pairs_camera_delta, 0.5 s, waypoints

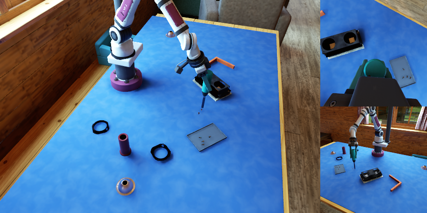R 208 -92 1023, 43 59 68, 14 70 -70, 33. Camera 814, 0 -71 -71

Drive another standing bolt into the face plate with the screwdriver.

position x=+0 y=+3 z=+2 grip=-33
